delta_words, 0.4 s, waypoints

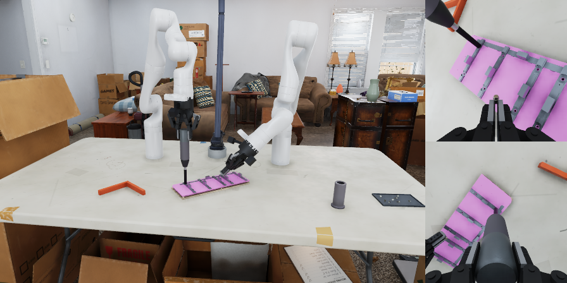R -111 308 1179, 0 100 1, -92 -1 39, 37. L 56 464 1183, -71 70 -8, 39 49 78, 2. Camera 542, 0 28 96, 100 0 0

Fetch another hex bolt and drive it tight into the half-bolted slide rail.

R down 1 tipaway 0 close 37 L left 55 down 2 away 9 tipaway 18 ccw 17 tipleft 6 close 2
